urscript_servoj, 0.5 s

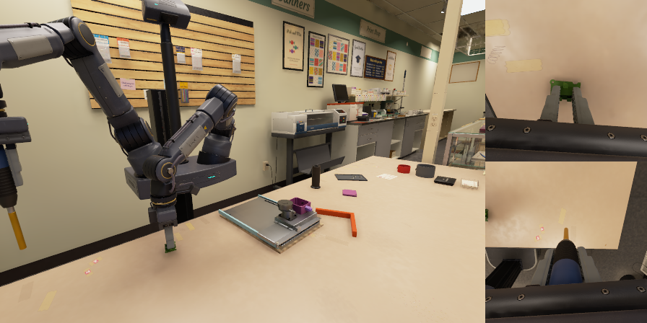R joints 19 17 -20 83 -11 70 -40, 391 -511 1042, -1 0 -100, 10 -100 0, 32. L joints -36 83 21 66 -45 56 -30, 405 -219 791, 0 1 -100, 97 -25 0, 17. Torso joints 530. Base. Camera 989 -385 1163, -77 59 -24, 61 79 -4
servoj([0.3241, 0.2882, -0.3559, 1.4404, -0.1947, 1.2233, -0.7044]) # right
rq_move(181) # right
servoj([-0.6225, 1.4448, 0.3687, 1.1508, -0.7801, 0.9832, -0.5259]) # left
rq_move(216) # left
set_torso([0.530])
set_base([0.000, 0.000, 0.0000])

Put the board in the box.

servoj([0.3228, 0.2836, -0.3559, 1.4445, -0.1962, 1.2183, -0.7030]) # right
rq_move(204) # right
servoj([-0.5031, 1.3095, 0.3552, 1.1466, -0.7283, 1.0719, -0.5667]) # left
rq_move(255) # left
